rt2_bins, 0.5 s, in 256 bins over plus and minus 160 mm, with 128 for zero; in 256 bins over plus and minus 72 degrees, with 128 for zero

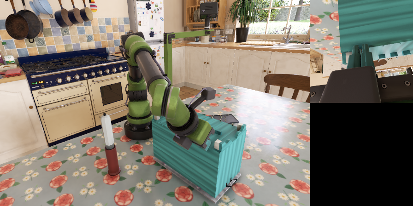R 449 -68 196, -6 64 -77, -100 -9 0, 6. Camera 718 -415 500, -75 53 -39, 59 80 -5

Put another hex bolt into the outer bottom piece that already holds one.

0 126 127 128 128 128 128 255
